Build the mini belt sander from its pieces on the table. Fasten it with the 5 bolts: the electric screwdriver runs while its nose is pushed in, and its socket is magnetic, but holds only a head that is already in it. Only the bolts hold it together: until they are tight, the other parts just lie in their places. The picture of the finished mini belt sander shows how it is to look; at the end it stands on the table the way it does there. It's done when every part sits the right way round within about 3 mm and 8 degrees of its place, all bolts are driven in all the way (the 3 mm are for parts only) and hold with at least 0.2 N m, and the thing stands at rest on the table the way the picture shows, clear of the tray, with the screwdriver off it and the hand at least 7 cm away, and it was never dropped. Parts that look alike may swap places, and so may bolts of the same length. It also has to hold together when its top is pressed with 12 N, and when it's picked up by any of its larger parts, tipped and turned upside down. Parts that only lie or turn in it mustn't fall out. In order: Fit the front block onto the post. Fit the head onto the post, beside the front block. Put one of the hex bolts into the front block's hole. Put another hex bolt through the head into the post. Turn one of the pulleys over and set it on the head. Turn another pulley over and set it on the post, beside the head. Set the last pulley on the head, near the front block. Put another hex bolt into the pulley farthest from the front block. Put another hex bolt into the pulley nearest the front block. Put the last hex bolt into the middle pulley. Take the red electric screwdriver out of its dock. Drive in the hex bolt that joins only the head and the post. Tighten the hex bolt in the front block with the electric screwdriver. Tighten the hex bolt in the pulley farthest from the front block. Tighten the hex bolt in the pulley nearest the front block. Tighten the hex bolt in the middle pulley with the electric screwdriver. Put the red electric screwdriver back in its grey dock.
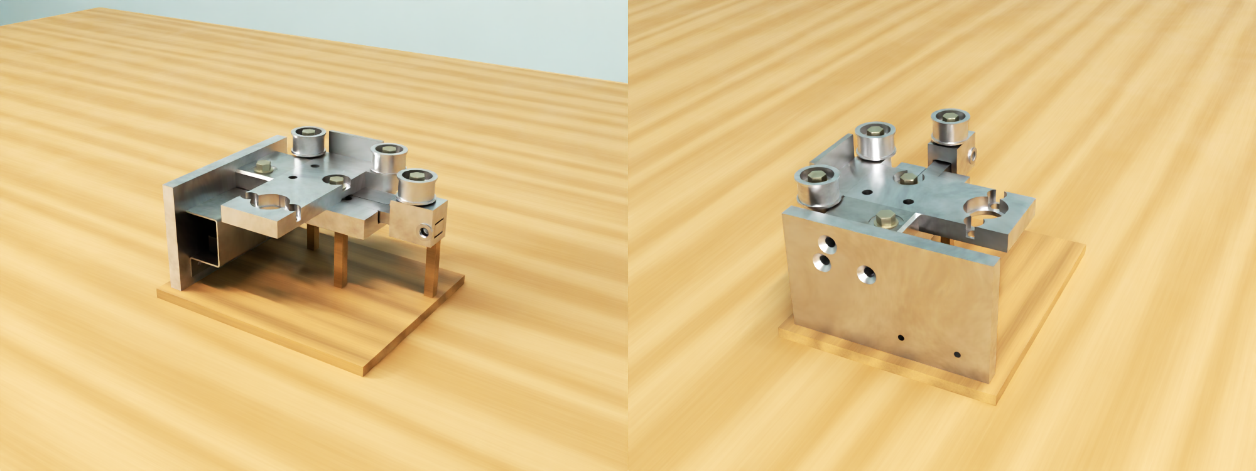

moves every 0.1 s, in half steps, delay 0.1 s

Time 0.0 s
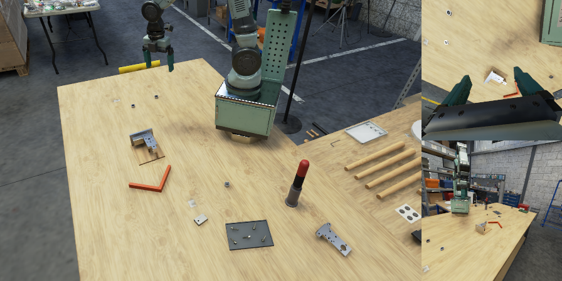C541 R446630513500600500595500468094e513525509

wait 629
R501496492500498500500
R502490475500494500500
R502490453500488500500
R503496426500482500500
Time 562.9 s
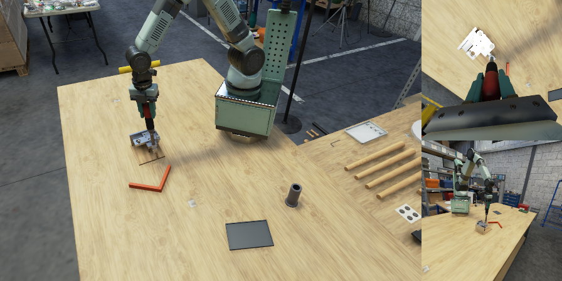C541 R440654460500600500600500493032e491537485

hold
hold
hold
hold
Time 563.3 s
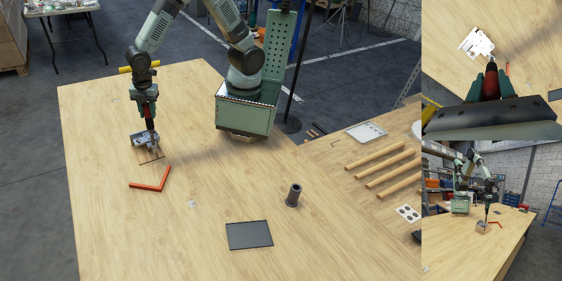C541 R440654460500600500600500493032e491537485

hold
hold
hold
hold
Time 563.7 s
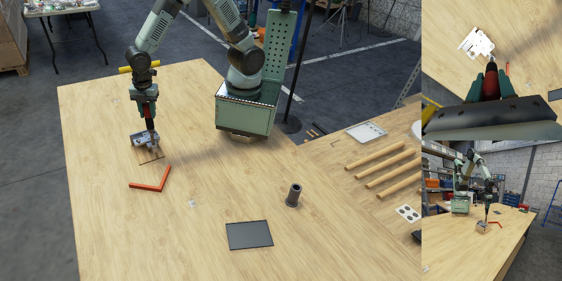C541 R440654460500600500600500493032e491537485

hold
hold
hold
hold
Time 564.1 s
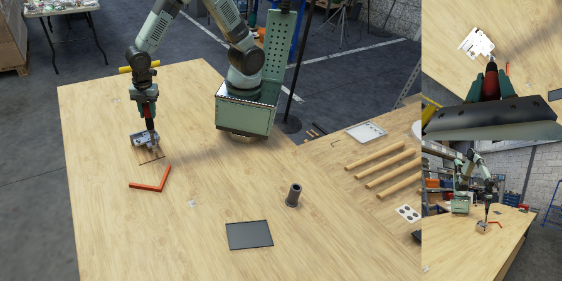C541 R440654460500600500600500493032e491537485

hold
hold
hold
hold
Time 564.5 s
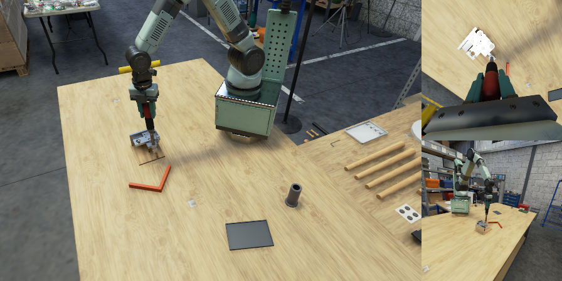C541 R440654460500600500600500493032e491537485

hold
hold
hold
hold
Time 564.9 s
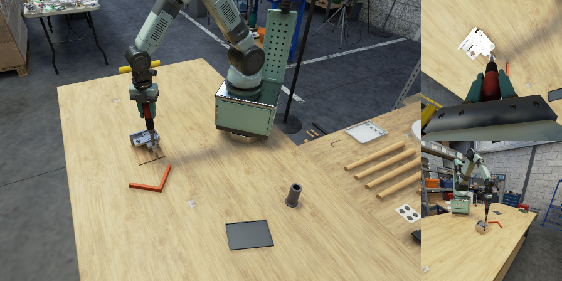C541 R440654460500600500600500493032e491537485

hold
hold
hold
hold
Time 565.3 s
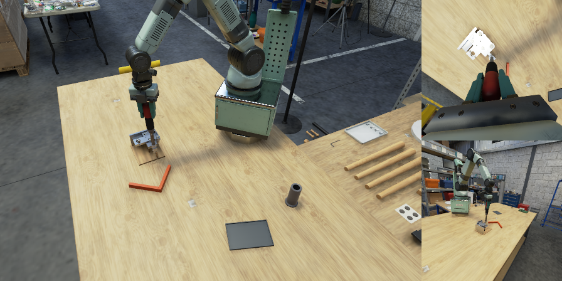C541 R440654460500600500600500493032e491537485

hold
hold
hold
hold
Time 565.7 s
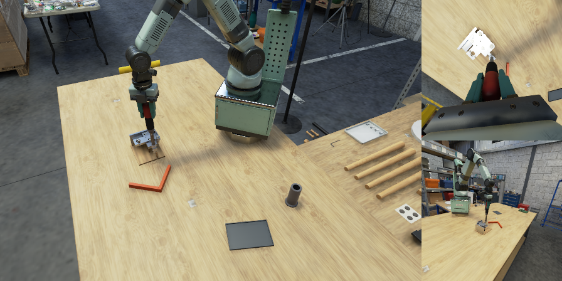C541 R440654460500600500600500493032e491537485

hold
R502504500
R502498500
R500496500
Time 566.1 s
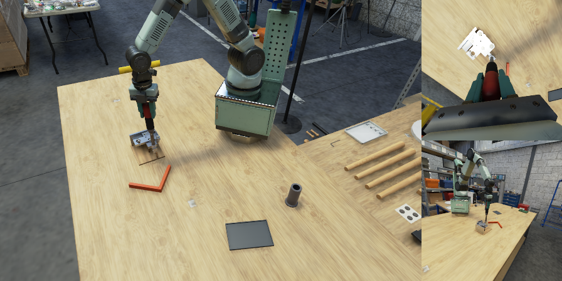C541 R440654459500600500600500493032e492537485

hold
hold
hold
hold
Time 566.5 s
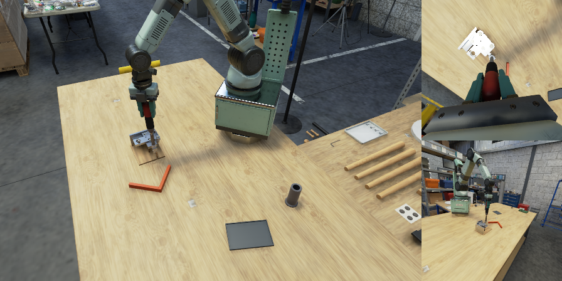C541 R440653459500600500600500493032e492537485

hold
hold
hold
hold
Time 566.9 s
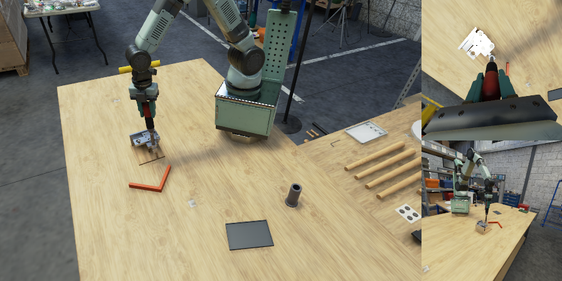C541 R440653459500600500600500493032e492537485

hold
R500506500
R500508500
R500508500
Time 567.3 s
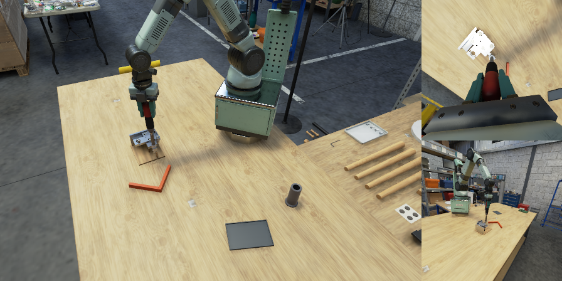C541 R440653459500600500600500493032e492537485

hold
R500508500
hold
R500508500
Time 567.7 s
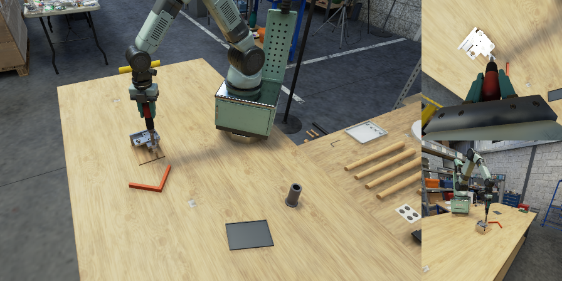C541 R440654459500600500600500493032e491537485

R500508500
hold
R502510500
hold
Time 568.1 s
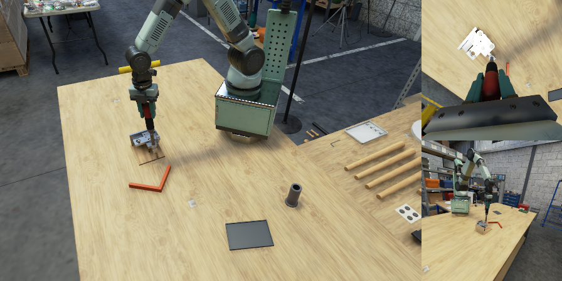C541 R440654459500600500600500493032e491537485

hold
R500510502
hold
Re491504506
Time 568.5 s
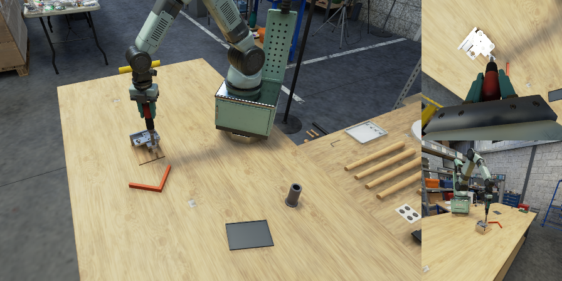C541 R440654460500600500600500493032e491537485

hold
hold
hold
hold
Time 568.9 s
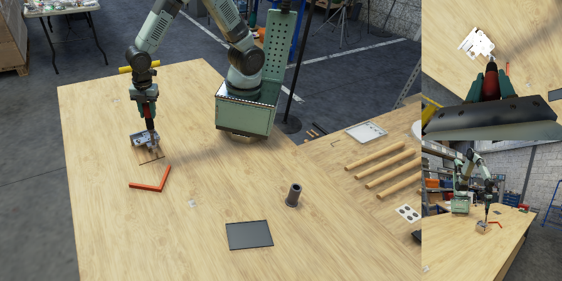C541 R440654460500600500600500493032e491537486

hold
hold
hold
hold
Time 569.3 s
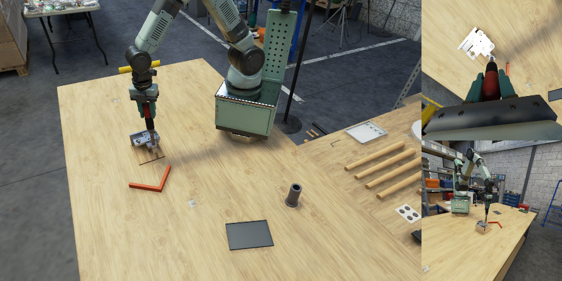C541 R440654460500600500600500493032e491537486

hold
hold
hold
hold
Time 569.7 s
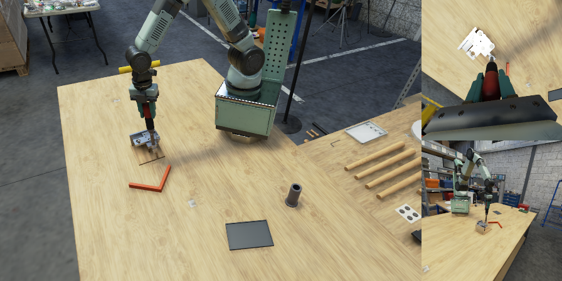C541 R440654460500600500600500493032e491537486

hold
hold
hold
hold
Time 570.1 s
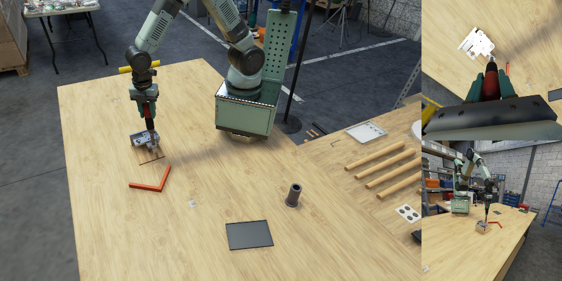C541 R440654460500600500600500493032e491537486

hold
hold
hold
hold
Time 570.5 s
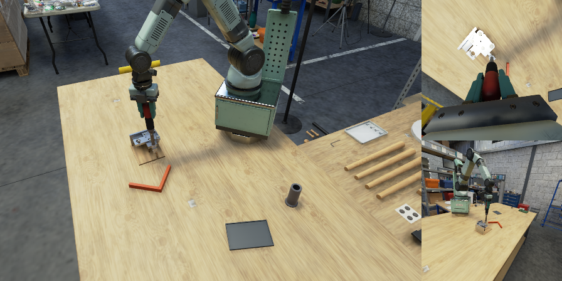C541 R440654460500600500600500493032e491537486

hold
hold
hold
hold
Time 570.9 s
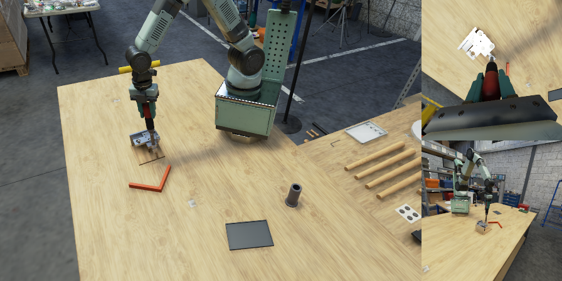C541 R440654460500600500600500493032e491537486

hold
hold
hold
hold
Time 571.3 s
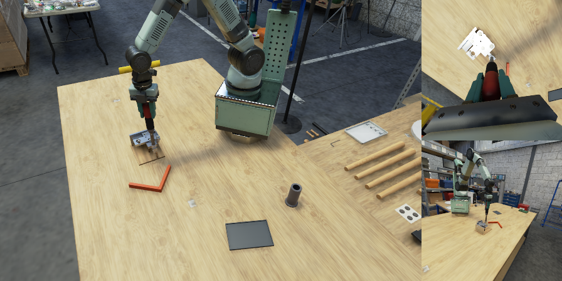C541 R440654460500600500600500493032e491537486

hold
hold
hold
R502508500
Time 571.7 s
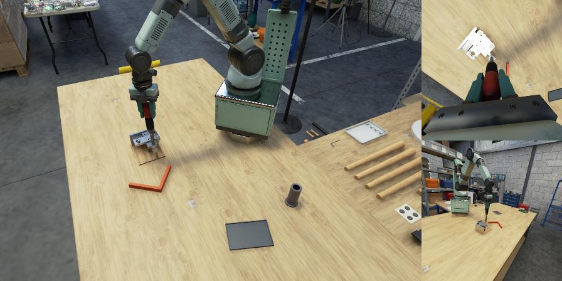C541 R440654460500600500600500493032e491537486

R502502500
R500496500
R500496500
hold
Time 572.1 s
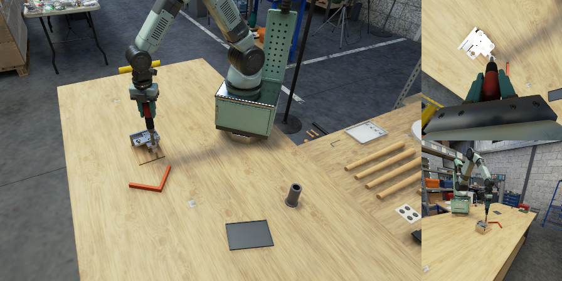C541 R440653459500600500600500493032e491537486

hold
hold
hold
hold
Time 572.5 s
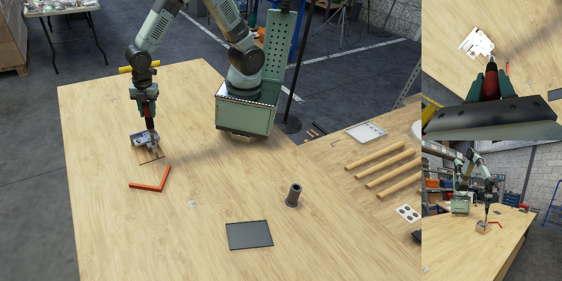C541 R440653459500600500600500493032e491537486

hold
hold
hold
R500504500
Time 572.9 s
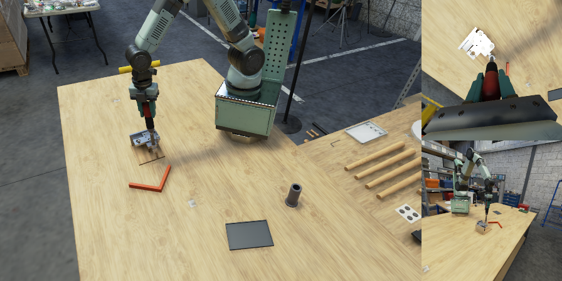C541 R440653459500600500600500493032e491537486

R500508500
hold
R500508500
hold
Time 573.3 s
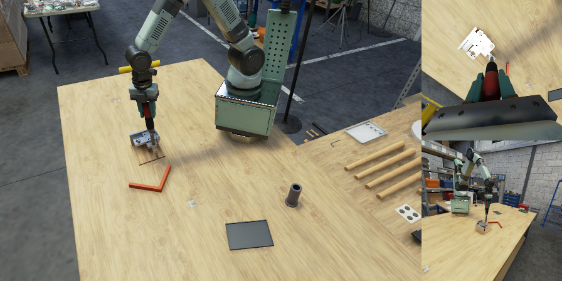C541 R440654459500600500600500494032e491537486

R500508500
hold
R500508500
R500508500
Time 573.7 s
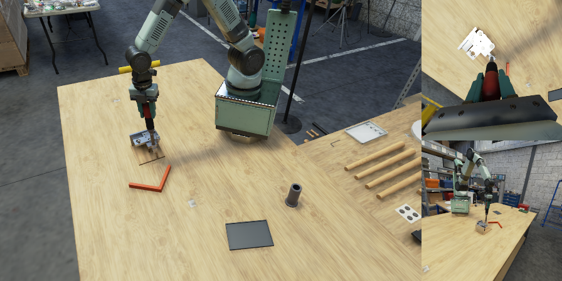C541 R440654459500600500600500493032e491537486

hold
hold
R502510500
hold
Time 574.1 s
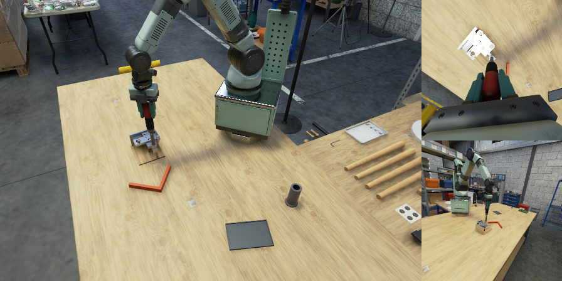C541 R440654459500600500600500493032e491537486

hold
hold
hold
hold
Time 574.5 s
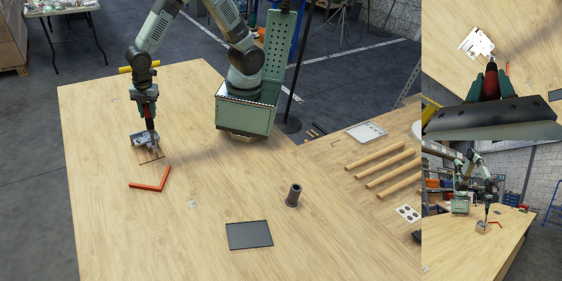C541 R440654459500600500600500493032e491537486

hold
hold
hold
hold
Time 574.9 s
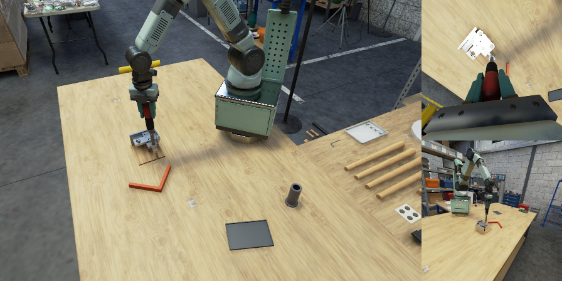C541 R440654459500600500600500493032e491537486

hold
hold
hold
hold
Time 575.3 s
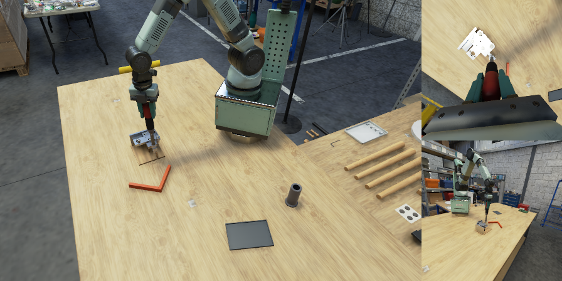C541 R440654459500600500600500493032e491537486

hold
hold
hold
hold
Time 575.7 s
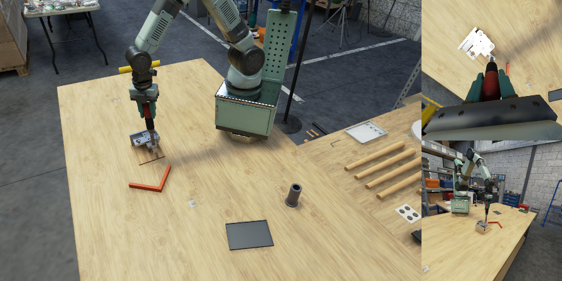C541 R440654459500600500600500493032e491537486

hold
hold
hold
hold
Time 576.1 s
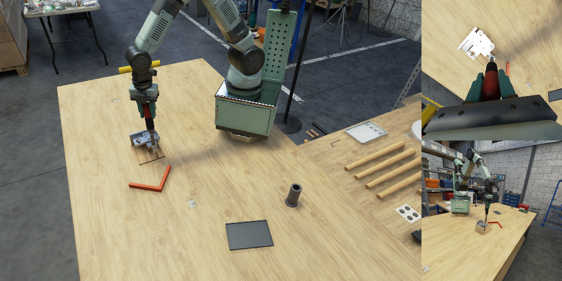C541 R440654459500600500600500493032e491537486

hold
hold
hold
hold
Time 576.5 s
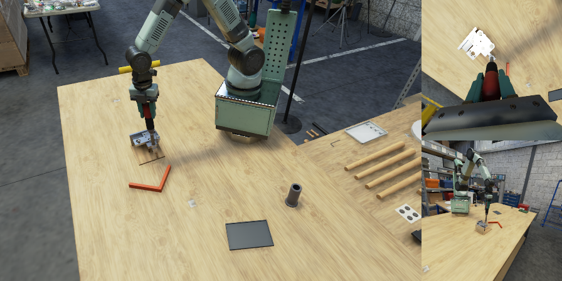C541 R440654459500600500600500493032e491537486

hold
hold
hold
hold
